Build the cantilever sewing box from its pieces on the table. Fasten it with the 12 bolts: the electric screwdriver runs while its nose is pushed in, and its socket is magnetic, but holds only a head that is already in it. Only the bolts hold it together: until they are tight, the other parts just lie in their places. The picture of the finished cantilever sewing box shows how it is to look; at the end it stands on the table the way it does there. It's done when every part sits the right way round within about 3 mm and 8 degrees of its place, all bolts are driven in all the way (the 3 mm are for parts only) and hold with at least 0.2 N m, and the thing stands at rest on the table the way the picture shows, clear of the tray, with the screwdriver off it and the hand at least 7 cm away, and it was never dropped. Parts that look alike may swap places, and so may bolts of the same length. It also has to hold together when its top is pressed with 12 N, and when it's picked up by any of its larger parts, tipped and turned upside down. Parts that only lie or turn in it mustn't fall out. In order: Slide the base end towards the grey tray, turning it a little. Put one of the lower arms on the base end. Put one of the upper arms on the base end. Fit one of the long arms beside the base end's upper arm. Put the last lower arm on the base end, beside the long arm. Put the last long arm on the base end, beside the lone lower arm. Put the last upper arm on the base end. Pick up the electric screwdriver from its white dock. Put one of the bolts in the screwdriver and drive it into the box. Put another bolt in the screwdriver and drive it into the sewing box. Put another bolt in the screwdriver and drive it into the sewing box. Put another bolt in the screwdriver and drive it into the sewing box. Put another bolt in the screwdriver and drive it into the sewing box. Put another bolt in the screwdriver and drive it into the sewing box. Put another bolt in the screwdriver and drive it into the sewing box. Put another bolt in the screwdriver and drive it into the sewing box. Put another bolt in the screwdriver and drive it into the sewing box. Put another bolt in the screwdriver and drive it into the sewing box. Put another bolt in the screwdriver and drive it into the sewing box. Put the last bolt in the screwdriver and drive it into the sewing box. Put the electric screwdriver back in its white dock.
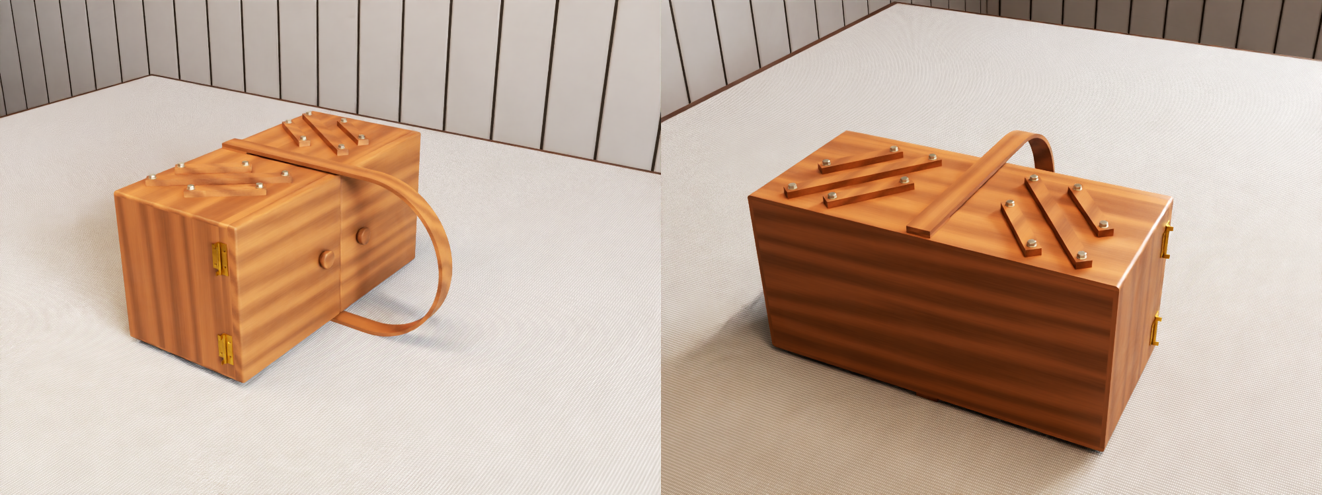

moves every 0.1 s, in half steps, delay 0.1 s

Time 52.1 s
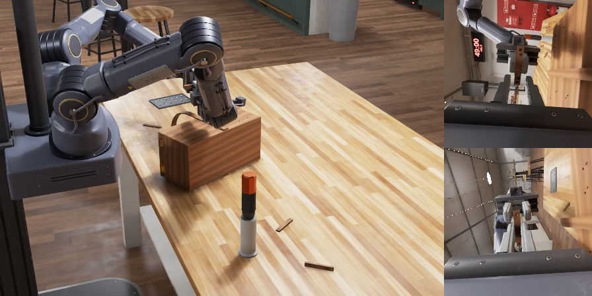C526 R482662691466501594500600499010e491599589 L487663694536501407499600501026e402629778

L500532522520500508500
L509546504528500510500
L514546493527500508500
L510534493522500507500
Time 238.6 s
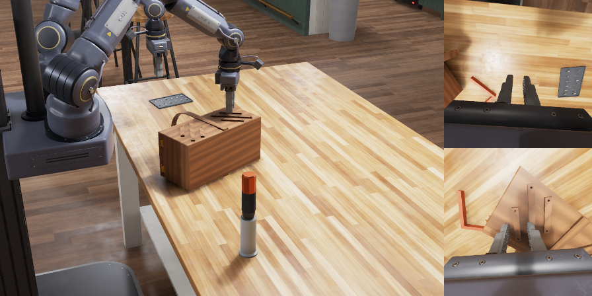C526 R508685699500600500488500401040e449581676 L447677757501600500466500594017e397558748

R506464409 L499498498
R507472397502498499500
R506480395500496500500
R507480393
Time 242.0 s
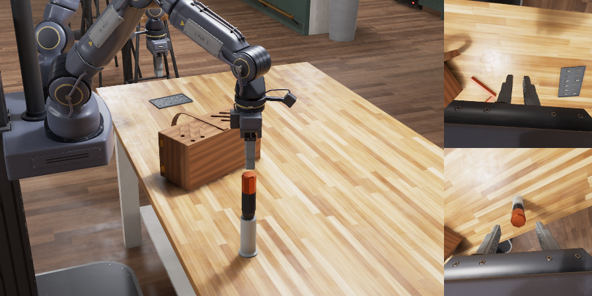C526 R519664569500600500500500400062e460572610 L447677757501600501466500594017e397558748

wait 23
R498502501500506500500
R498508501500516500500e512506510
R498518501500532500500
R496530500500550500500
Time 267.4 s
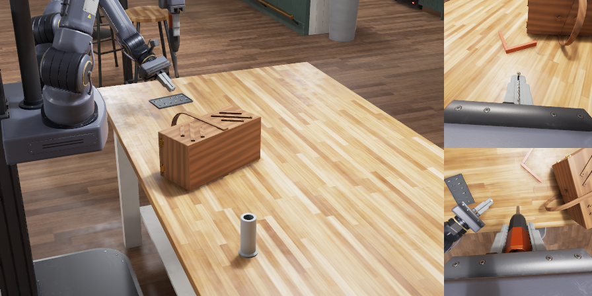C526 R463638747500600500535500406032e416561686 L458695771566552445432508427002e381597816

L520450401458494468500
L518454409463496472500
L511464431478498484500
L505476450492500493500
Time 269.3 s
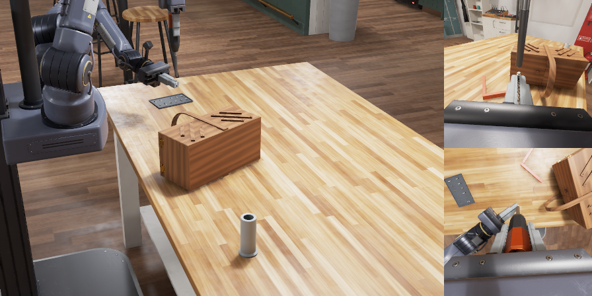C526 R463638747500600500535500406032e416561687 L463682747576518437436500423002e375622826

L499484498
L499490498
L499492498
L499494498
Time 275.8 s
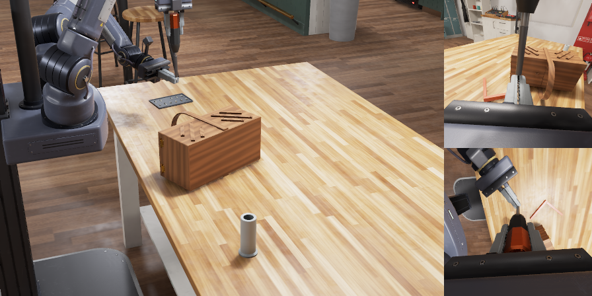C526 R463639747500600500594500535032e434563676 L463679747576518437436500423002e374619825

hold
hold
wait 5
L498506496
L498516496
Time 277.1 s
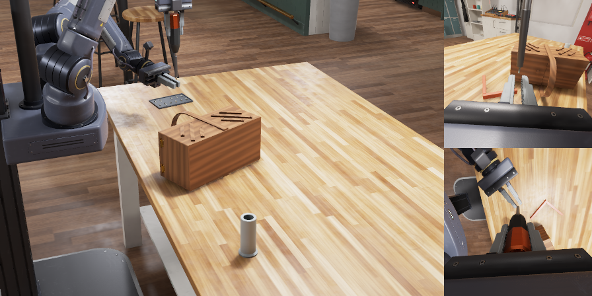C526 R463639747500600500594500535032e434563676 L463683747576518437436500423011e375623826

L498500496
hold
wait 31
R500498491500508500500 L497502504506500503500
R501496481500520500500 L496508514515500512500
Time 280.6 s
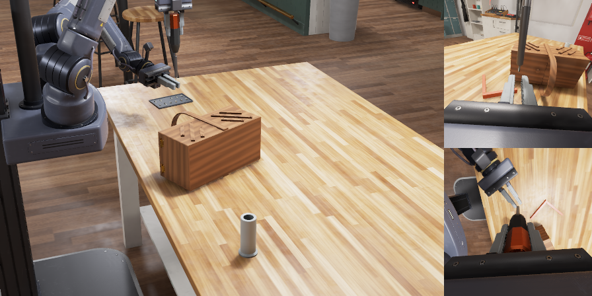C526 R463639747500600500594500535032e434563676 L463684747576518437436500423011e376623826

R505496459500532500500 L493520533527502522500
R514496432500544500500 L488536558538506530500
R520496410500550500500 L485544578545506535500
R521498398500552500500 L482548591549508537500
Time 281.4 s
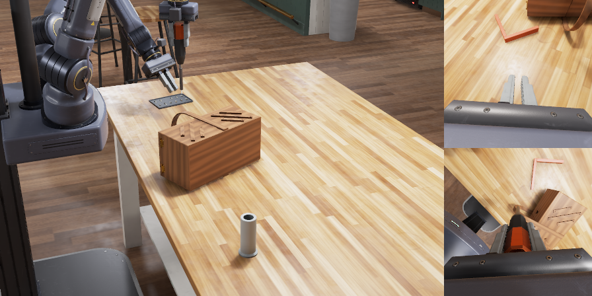C526 R470640716500600501596500474032e428555654 L458699777550576458428511432011e392586806

R520504397499546498500 L474548602542512541500
R518506393500546500500 L474550604544514545500
R519504395500546500500 L474550597540514542500
R522504391498548501500 L476552592536512538500
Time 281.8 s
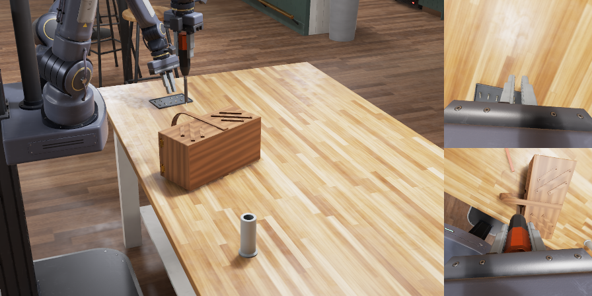C526 R475641693500600501581500441032e423554641 L453709801521596483419508442011e412583789

R521504394500548500500 L478546570526508527500
R518502398500548500500 L485536544512504514500
R517502399500546500500 L490524523505502506500
R519504402500542500500
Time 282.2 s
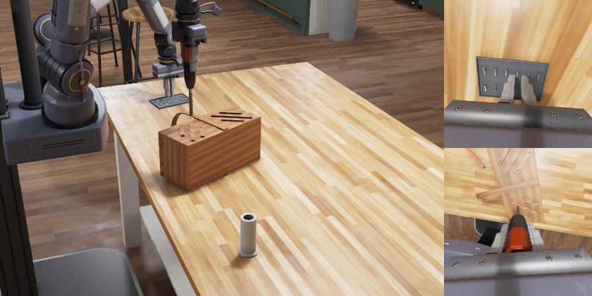C526 R480643670500600501554501416032e418554632 L450719816501600501414501448011e426593782

R514506420498528501500 L497502499
R509506443
R504504469499502498500
R502500490
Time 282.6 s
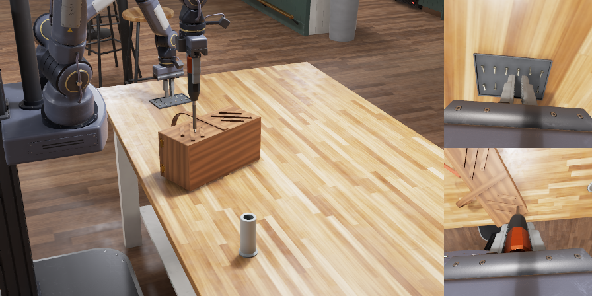C526 R483645652499600500534500406032e416554628 L449720818500600502414501449011e427595782

hold
hold
hold
R497496499
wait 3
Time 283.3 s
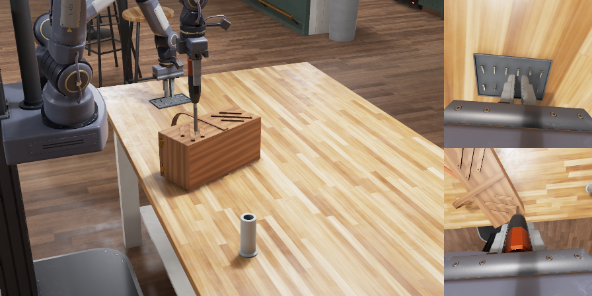C526 R484645651500600500534500406032e416554627 L449720818500600502414501449011e427595782

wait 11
R493500499 L498504501
R487502500 L498512501500498500500
R486502499 L498514501499496498500
R489502497 L498512501
R495502498 L498508501
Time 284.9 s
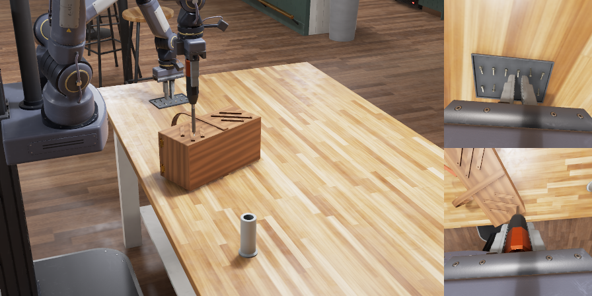C526 R482646651500600500534500406032e415554627 L449722818500600501415501447011e427597783

L499504498
R497500499 L499504498
R497500499 L499504498
L497504499
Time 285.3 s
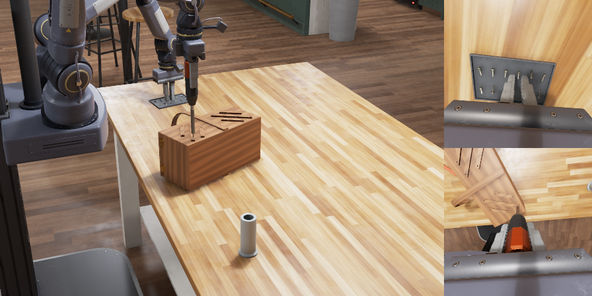C526 R482647651500600500534500406032e415554627 L449724818501600501415501447011e428598784

L498504501
L498504501
L499504498
L497504499
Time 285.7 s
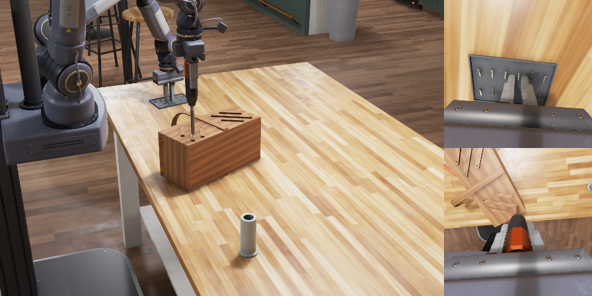C526 R482647651500600500534500406032e415554627 L449725818501600501415501447011e428599784

L498504501
hold
hold
hold
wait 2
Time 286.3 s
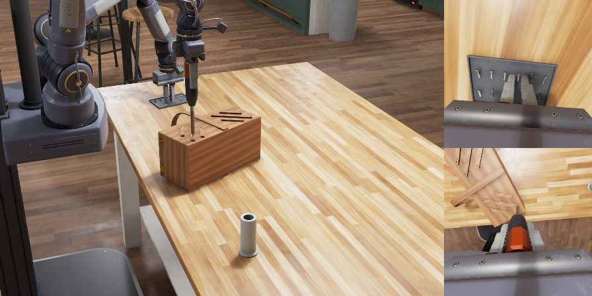C526 R482647651500600500534500406032e415554627 L449726818501600501415501447011e428599784

hold
L498502501500500500489
R496496500
hold
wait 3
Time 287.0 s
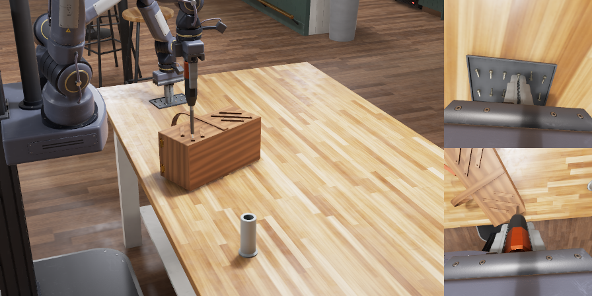C526 R481647651500600500534500406032e415554627 L449726818500600501415501447002e428600784

hold
R497498499
R497500499
R497502499
R497502499
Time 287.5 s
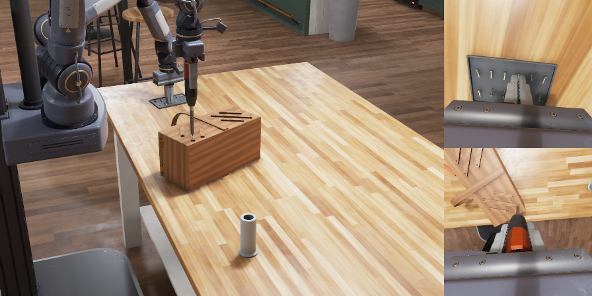C526 R481647651500600500534500406032e415554627 L449726818500600501415501447002e428600784

R497502499
R496502500
R496504502
R498506501
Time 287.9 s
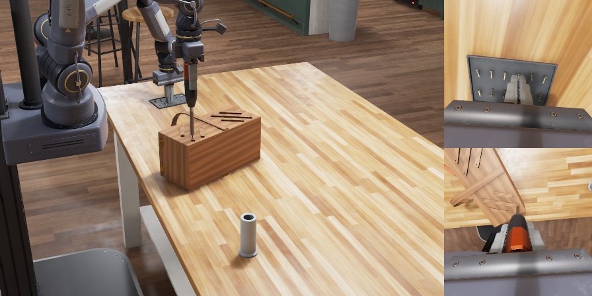C526 R481648650500600500534500406032e415554627 L449726818500600501415501447002e428600784

R498506501
R497506499
hold
hold
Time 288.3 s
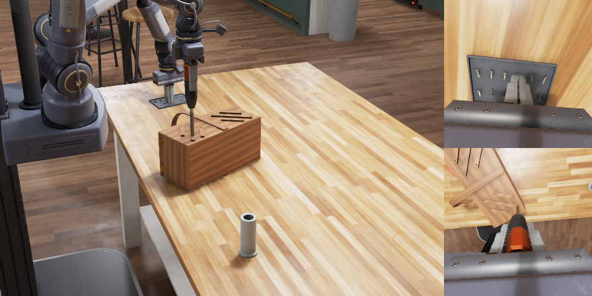C526 R481649651500600500534500406032e415554627 L449726818500600501415501447002e428600784

hold
hold
hold
hold
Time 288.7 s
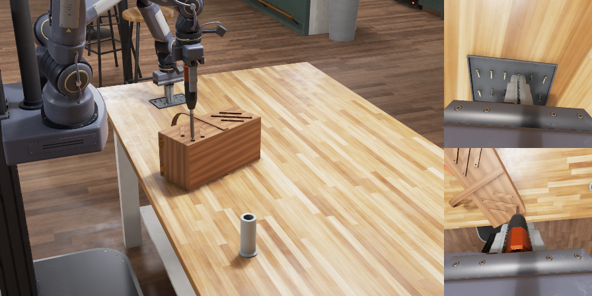C526 R481649651501600500534500406032e415554627 L449726818500600501415501447002e428600784

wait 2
L499496498
R498500501 L500484496499498498500
R498502501 L502470487494498492500
R497504499 L506458468484494482500
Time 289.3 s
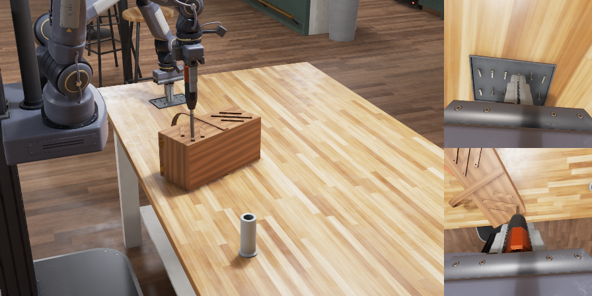C526 R481650651500600500534500406032e415554627 L450724817502600500415501447002e428598784

R497506499 L511452444473490469500
R497506499 L518448423464490462500
R497506499 L520446410460488458500
R499506498501500502500 L520446408458488459500
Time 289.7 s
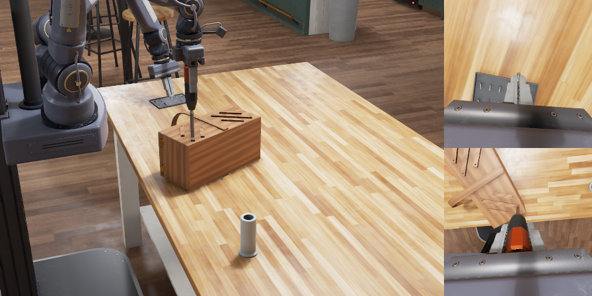C526 R481650651500600500534500406032e416554628 L453714804525595480421509440002e412588794

R497506499 L518446405457490462500
L518448405460492462500
R497506499 L517446403457490462500
L516446401455492462500
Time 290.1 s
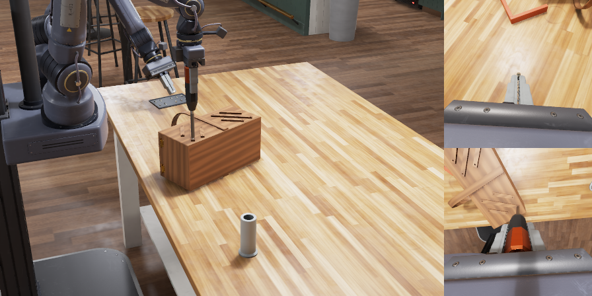C526 R481650651500600500534500406032e416554628 L457703783552573457429510431002e392589808

R497506499 L518448400455494462500
L519448399455494462500e450600556
R496508500 L519446407456494464500
L514450416458496468500
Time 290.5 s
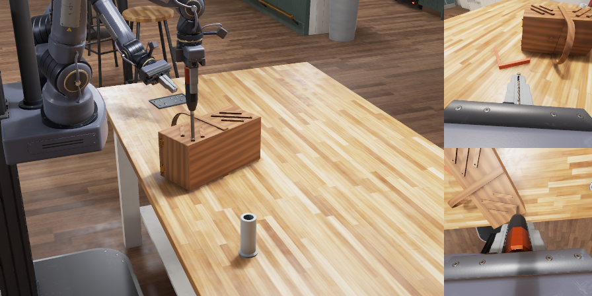C526 R481651651500600500534500406032e417554628 L461692761570540441434505425002e378606821

L510456429468496474500
R497508499 L506468452485498488500
L502480470
L501490484
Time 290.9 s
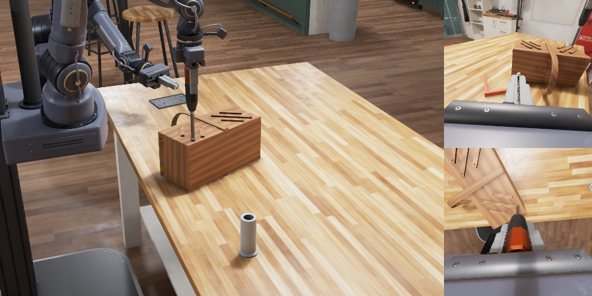C526 R481651651500600500534500406032e417554628 L463684748576517437436500423002e374624826

R497508499
hold
hold
hold
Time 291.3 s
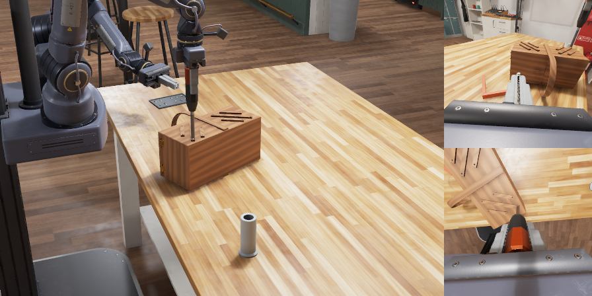C526 R482651651500600500534500406032e417554629 L463683747576518437436500423002e375625826

hold
hold
hold
hold
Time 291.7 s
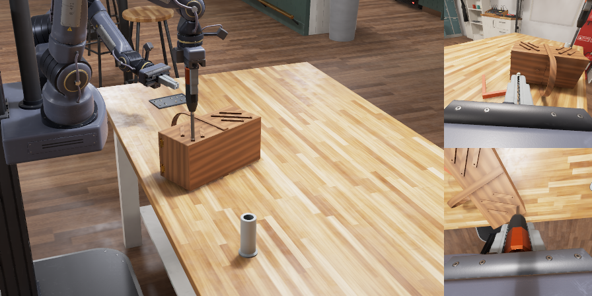C526 R482651651500600500534500406032e417554629 L463683747576518437436500423002e375625826

hold
hold
hold
hold
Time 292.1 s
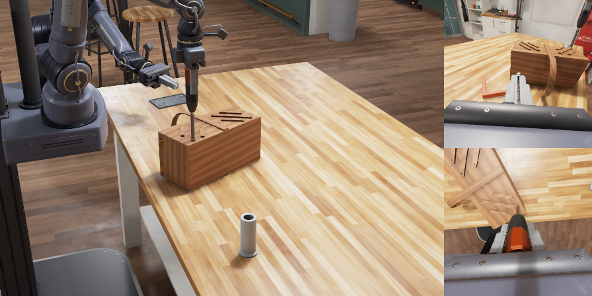C526 R482651651500600500534500406032e418554629 L463683747576518437436500423002e375625826

hold
hold
hold
hold
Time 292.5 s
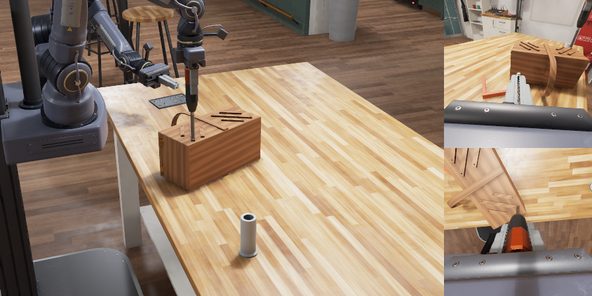C526 R482651651500600500534500406032e417554629 L463683747576518437436500423002e375625826

hold
hold
hold
hold
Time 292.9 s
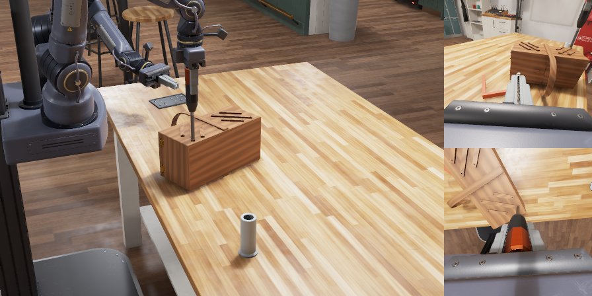C526 R482651651500600500534500406032e417554629 L463683747576518437436500423002e375624826

hold
hold
hold
hold
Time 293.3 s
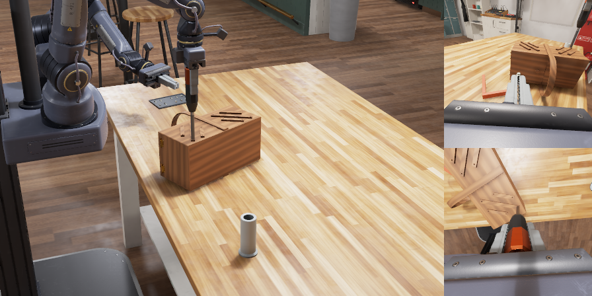C526 R482652651500600500534500406032e417554629 L463683747576518437436500423002e375624826

hold
hold
hold
hold
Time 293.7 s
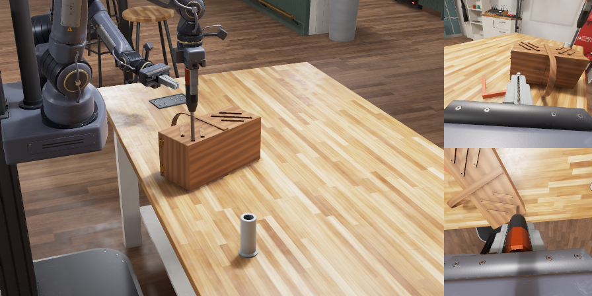C526 R482652651500600500534500406032e417554629 L463683747576518437436500423002e375624826

hold
hold
hold
hold
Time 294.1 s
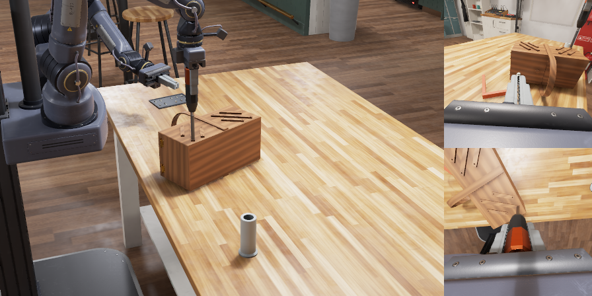C526 R482652651500600500534500406032e417554629 L463683747576518437436500423002e375624826

hold
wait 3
R497500499
R496496500
R496496500500494500500
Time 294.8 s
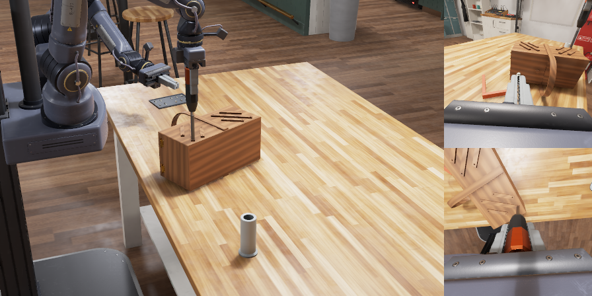C526 R482651651500600500534500406032e417554629 L463683747576518437436500423002e375625826

R497498499500490500500
R497496499501492502500
R497490499
R498480501
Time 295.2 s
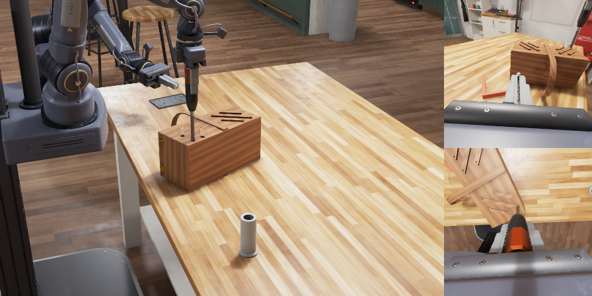C526 R481651651500600500539500408032e417554628 L463683747575518437436500423002e375624826

R497470504
R492466520
R488466542
R484468569499502498500
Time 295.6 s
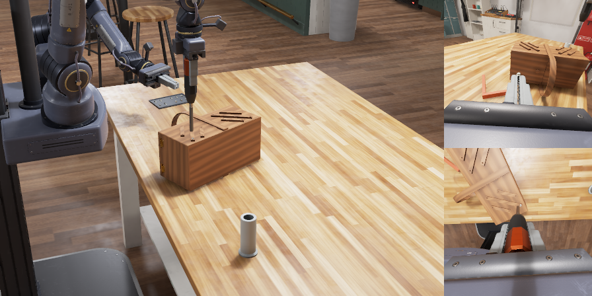C526 R480645654499600500539500408032e415554627 L463683747576518437436500423002e374624826

R482472591
R481478601
R478484600503502501500
R479486602
